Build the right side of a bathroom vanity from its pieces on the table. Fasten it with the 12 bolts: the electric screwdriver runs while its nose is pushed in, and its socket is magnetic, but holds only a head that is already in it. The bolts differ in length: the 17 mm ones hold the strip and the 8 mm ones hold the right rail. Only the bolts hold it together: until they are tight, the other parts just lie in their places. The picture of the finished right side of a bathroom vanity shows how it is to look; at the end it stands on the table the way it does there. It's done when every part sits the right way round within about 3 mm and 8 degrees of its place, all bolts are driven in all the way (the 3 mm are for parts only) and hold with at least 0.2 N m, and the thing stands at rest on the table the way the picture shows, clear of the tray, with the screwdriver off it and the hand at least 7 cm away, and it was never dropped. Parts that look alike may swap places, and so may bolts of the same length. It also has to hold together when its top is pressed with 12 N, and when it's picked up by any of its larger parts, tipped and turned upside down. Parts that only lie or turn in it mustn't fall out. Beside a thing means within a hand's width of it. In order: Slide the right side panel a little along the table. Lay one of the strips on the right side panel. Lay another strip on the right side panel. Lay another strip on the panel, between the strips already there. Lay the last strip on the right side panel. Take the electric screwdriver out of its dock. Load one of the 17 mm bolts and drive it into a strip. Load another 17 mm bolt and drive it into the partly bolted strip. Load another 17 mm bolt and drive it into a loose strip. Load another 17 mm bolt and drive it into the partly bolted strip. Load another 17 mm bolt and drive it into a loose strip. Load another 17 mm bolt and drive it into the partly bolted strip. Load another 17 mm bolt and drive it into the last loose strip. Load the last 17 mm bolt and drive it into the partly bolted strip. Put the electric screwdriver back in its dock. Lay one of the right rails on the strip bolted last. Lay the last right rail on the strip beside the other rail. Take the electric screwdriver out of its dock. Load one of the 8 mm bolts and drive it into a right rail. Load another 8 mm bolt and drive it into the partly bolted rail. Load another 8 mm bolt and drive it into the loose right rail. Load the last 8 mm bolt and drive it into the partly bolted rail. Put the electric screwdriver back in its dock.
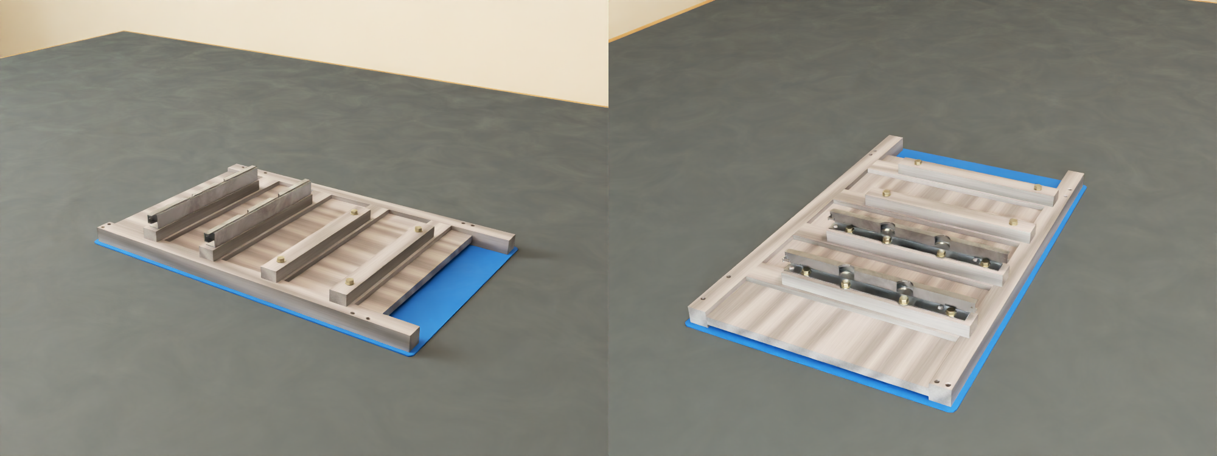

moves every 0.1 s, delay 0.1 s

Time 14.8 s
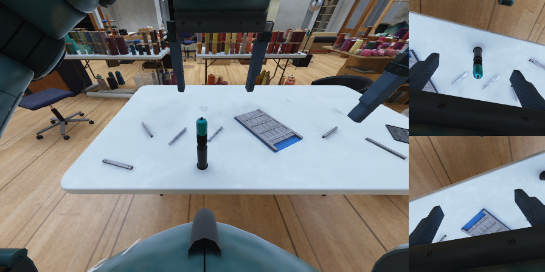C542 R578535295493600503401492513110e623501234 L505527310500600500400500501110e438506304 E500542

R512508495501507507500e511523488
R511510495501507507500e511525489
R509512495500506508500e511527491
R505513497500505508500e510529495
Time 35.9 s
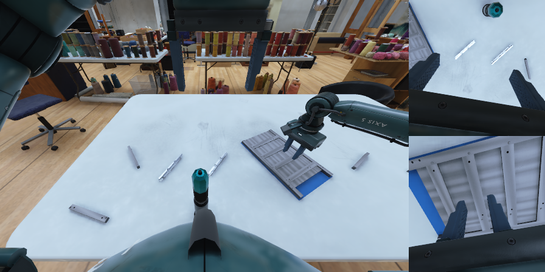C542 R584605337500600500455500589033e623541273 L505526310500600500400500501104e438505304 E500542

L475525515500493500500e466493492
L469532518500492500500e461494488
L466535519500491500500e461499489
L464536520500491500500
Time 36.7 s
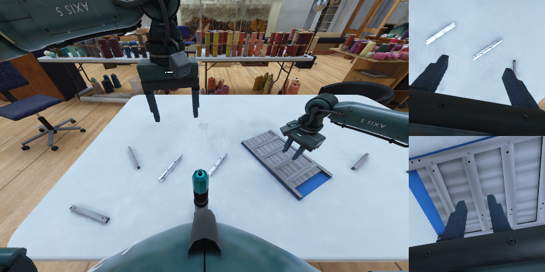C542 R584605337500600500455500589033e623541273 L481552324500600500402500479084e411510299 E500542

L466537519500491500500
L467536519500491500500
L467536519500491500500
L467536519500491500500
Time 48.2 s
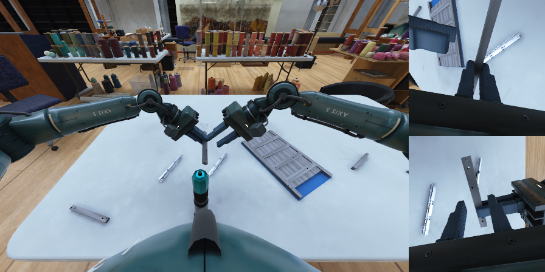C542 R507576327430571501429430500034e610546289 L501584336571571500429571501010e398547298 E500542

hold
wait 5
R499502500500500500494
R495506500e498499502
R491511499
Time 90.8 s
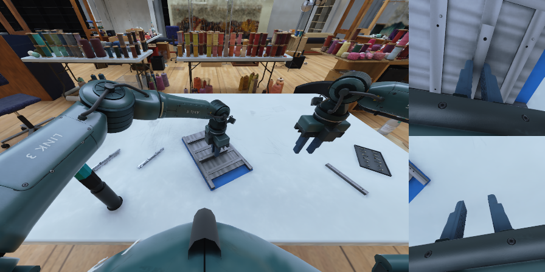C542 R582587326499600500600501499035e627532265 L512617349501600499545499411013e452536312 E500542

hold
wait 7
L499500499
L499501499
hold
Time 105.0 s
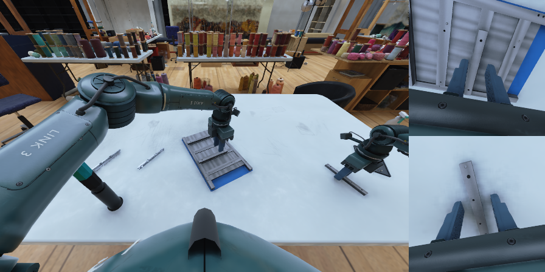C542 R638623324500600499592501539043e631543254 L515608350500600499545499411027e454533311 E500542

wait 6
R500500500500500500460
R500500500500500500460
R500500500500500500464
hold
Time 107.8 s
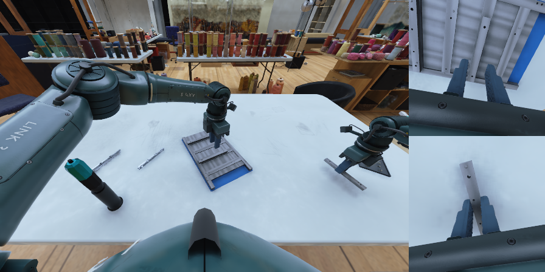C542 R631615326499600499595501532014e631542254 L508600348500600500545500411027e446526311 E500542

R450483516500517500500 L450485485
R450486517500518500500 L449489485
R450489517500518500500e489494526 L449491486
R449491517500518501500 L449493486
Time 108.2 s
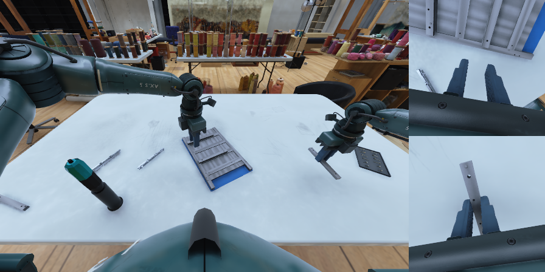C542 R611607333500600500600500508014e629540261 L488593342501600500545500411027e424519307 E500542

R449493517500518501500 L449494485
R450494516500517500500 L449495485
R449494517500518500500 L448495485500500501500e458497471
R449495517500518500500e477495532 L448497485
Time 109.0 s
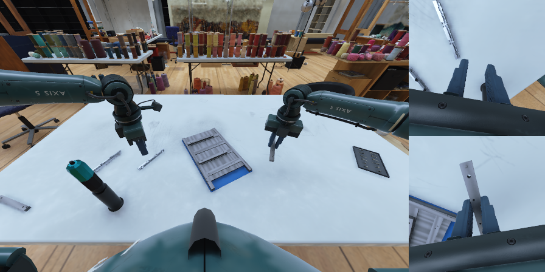C542 R568603348499600499590501457014e612539288 L444590330500600500545500411027e387518285 E500542

R449499517501518500500e464497527 L475500493
R449501517500518500500 L488500497
R449501518500518501500
R450501517500518501500
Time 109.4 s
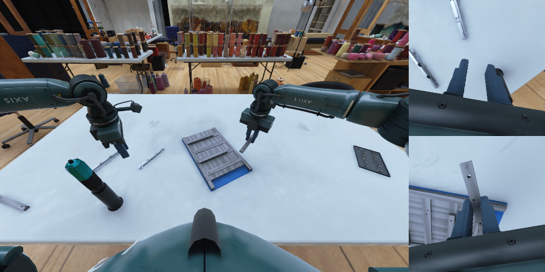C542 R546602355499600500576500435014e596537300 L433589327500600500545500411027e379521276 E500542

R450502517500518500500
R449504517501517500500
R453506515501516500500
R463508512500513500500
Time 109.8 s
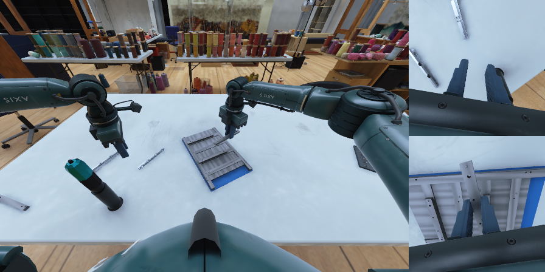C542 R525602363499600499557500418014e577539309 L433589327500600500545500411027e379520276 E500542

R477507508500508500500
R490505504
R498502501501501500500
hold
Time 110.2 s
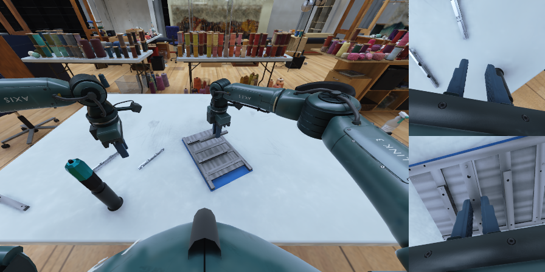C542 R514605366499600499545500411014e564541311 L433589327500600500545500411027e379520276 E500542

hold
hold
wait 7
R496502499
R490505496
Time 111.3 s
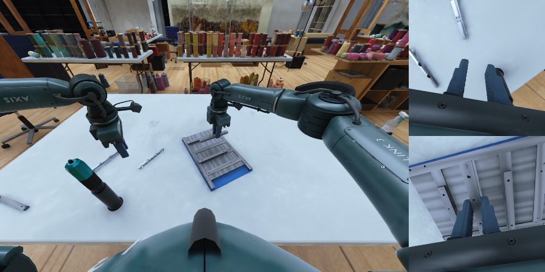C542 R514605366499600500545500411014e564541311 L433589327500600500545500411027e379520276 E500542

R485510494
R484515493
R486519494
R489522496
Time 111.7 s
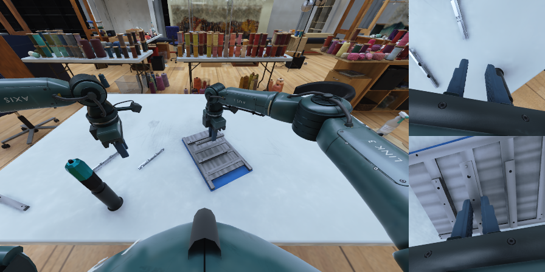C542 R509609364499600500545500411014e561543311 L433589327500600500545500411027e379520276 E500542

R494520498
R497515499
R500508500
R500503500
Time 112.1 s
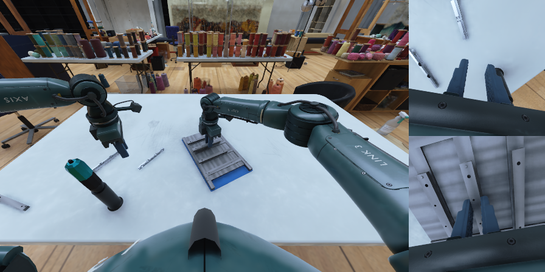C542 R505617363499600500545500411014e558548311 L433589327500600500545500411027e379520276 E500542

hold
hold
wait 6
R500501500
R500501499
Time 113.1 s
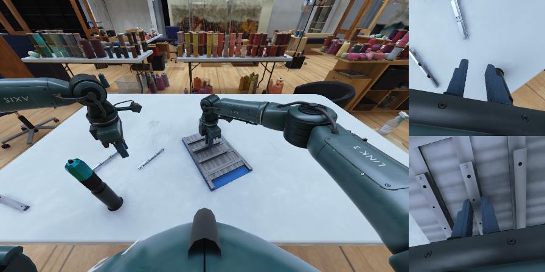C542 R505618363499600500545500411014e558548311 L433589327500600500545500411027e379520276 E500542

R499501499
R500501500
R500502500
R500503500
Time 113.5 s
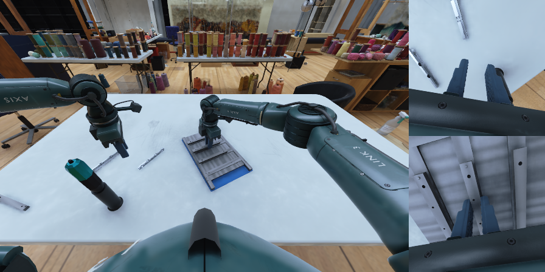C542 R505619363499600500545500411014e558548311 L433589327500600500545500411027e379520276 E500542

R500504500
R500504500
hold
hold
hold
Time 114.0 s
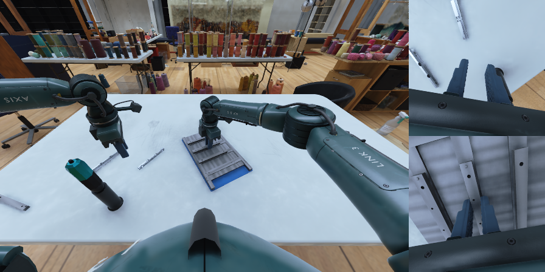C542 R505619363499600500545501411014e558549311 L433589327500600500545500411027e379520276 E500542

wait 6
R500503500500500500515
R500503500500500500513
R500501500
hold
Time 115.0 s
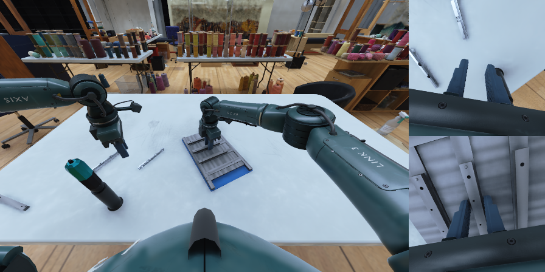C542 R505620363499600500545501411027e558549311 L433589327500600500545500411027e379520276 E500542

R500498500
R500498500
R500496500
R501491500
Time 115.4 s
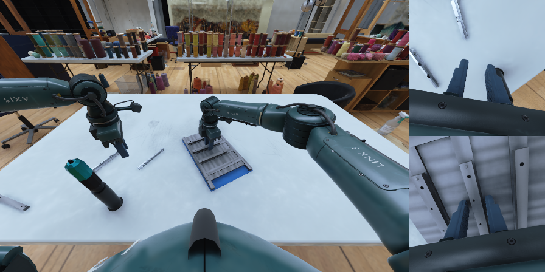C542 R505620363499600500545501411027e558549311 L433589327500600500545500411027e379520276 E500542

R503485501
R507477504
R509473505
R506482503
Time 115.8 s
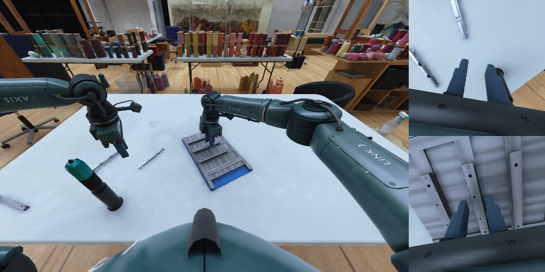C542 R507614363499600500545501411027e560546311 L433589327500600500545500411027e379520276 E500542

hold
hold
hold
R500500500
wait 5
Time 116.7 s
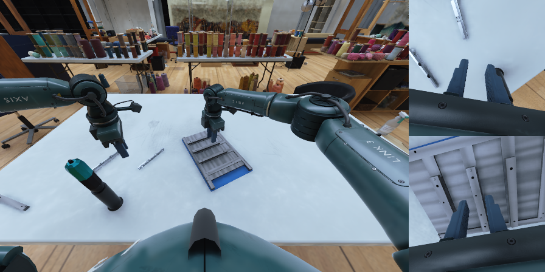C542 R508609364499600500545501411027e561543311 L433589327500600500545500411027e379520276 E500542

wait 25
L499500501500500500540
L490501506500502500540
L478503512500505500540
L465506516500507500540
L456508517500509500539e492507490
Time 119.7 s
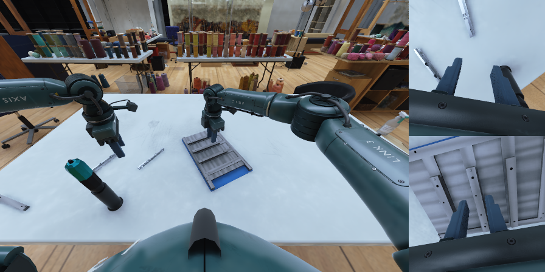C542 R508609364499600500545501411027e561543311 L427590331500600500541500409050e378522275 E500542

L450508516500510500500
L448508512500510500500
L447509508500511500500
L448510504501511500500
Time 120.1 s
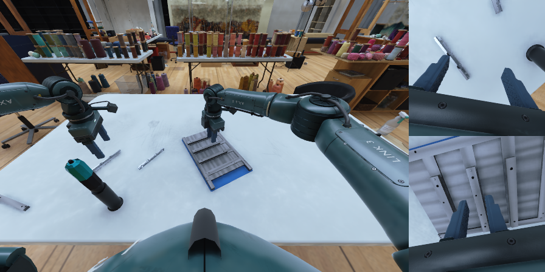C542 R508609364499600500545501411027e561543311 L403594337500600499525499403084e374527269 E500542

L448509500501511501500
L448510495500512501500
L449510490500512500500
L448510486500511500500
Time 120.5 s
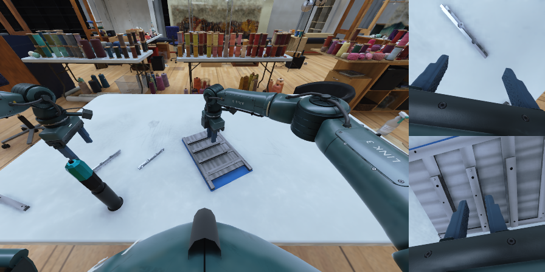C542 R508609364499600500545501411027e561543311 L384598336500600500511500401084e371530264 E500542

L451510482500511501500
L453510479500511501500
L455510476500511500500
L457511473500511500500
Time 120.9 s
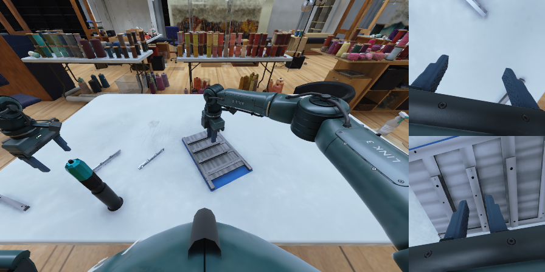C542 R508609364499600500545501411027e561543311 L363602328500600500495500400084e367535255 E500542

L460513469500510501500
L463514467500509501500
L471513470500507500500
L480511478500505500500
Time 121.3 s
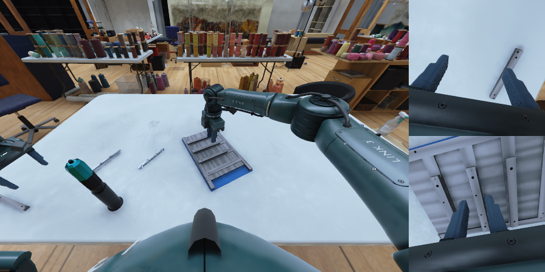C542 R508609364499600500545501411027e561543311 L346607315500600500480500402084e365540245 E500542

L490507488500503501500
hold
hold
hold
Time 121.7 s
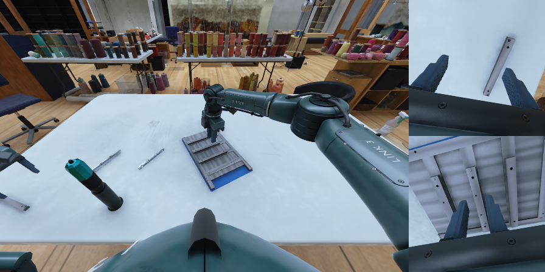C542 R508609364499600500545501411027e561543311 L343610311499600500477500403084e364542240 E500542

L500500500
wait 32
L496501498500501500460
L488503494500501500460
L480506489500501499463
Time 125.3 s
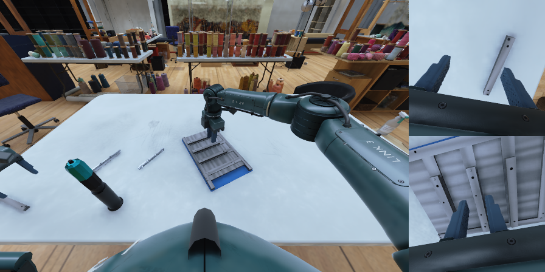C542 R508609364499600500545501411027e561543311 L341610310499600500476500403074e364542240 E500542

L474510486500502499500
L472516485500503500500
L474522486500503501500
L481523490
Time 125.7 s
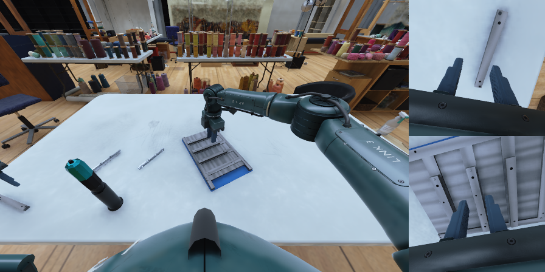C542 R508609364499600500545501411027e561543311 L331615305500600500473500404042e364542240 E500542

L489520495
L495514498
L499508499
L500503500
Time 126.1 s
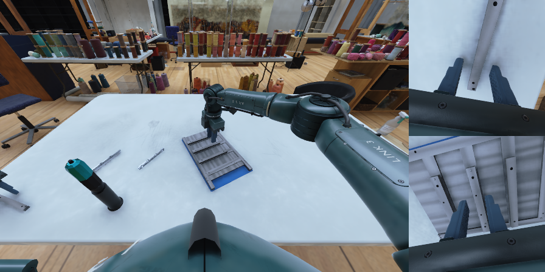C542 R508609364499600500545501411027e561543311 L326623302499600500472500404042e365542243 E500542

hold
hold
L500500500
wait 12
L501501499
L501501499500500500460
L500501499500500500460
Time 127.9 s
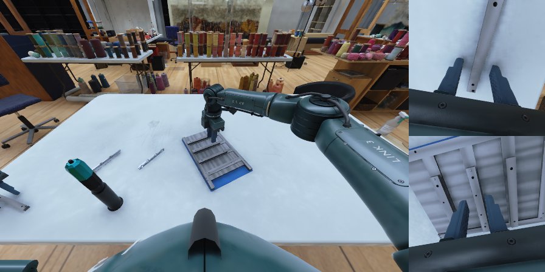C542 R508609364499600500545501411027e561543311 L327623302499600500472500404042e365542243 E500542

L500500500500500500460
hold
hold
hold
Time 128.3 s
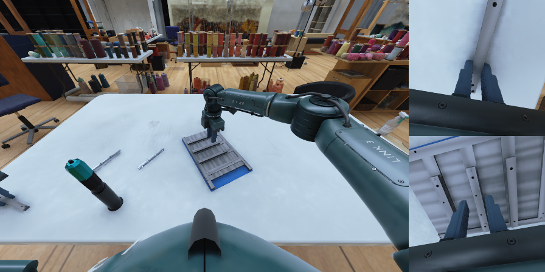C542 R508609364499600500545501411027e561543311 L327623302499600500472500404014e365542243 E500542

hold
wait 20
R500500500500500500507 L503494502500498499500
L507482505500494498500
L516473511499486495500
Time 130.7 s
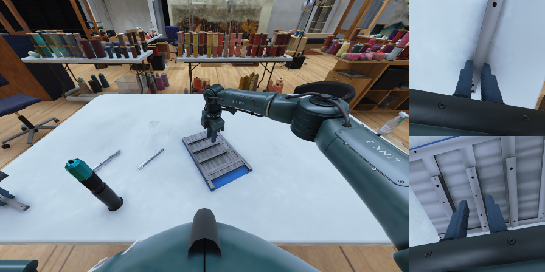C542 R508609364499600500545501411028e561543311 L327623302500600500473500404013e365542242 E500542

L527469517498476492500
L536470522497469490500
L540473523496466489500
L543477523495465489500
